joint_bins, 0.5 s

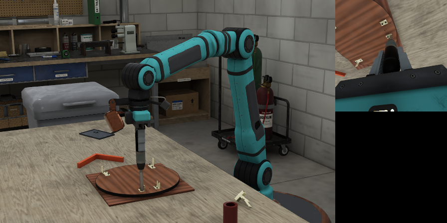R joints -25 9 91 1 79 34, 689 295 174, 1 1 -100, 17 99 1, 31. Camera 1221 1724 644, -39 -89 -23, -91 41 -2

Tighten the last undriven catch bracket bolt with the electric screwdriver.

128 127 125 128 131 128 0
